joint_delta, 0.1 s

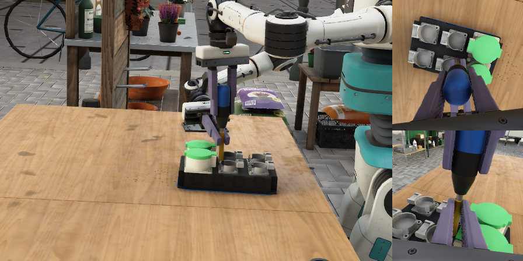R joints 56 0 -72 34 -46 76 -103, 445 149 875, -41 87 -27, 91 41 -6, 12. L joints 82 36 -81 99 88 -97 1, 450 150 955, -7 0 -100, 88 47 -6, 36. Torso joints 397. Base. Camera 337 1789 1363, 10 -96 -27, -99 -12 6

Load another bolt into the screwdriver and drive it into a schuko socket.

R501498500498500500499512 L501486501468513491484490 B500500500
